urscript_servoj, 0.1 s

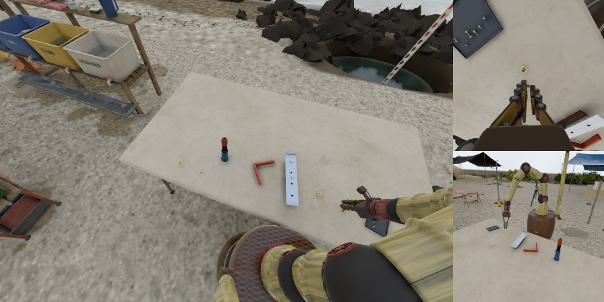R joints 57 3 52 100 46 23 45, 351 -343 77, 30 6 -95, -57 81 -13, 6. Torso joints 217. Base. Camera 42 198 935, 52 9 -85, 16 -99 0
servoj([0.9865, 0.0608, 0.9118, 1.7526, 0.7964, 0.4073, 0.7807])
rq_move(244)
set_torso([0.217])
set_base([0.000, 0.000, 0.0000])

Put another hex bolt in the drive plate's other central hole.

servoj([0.8415, 0.0536, 0.8516, 1.8381, 0.7107, 0.3433, 0.9048])
rq_move(254)
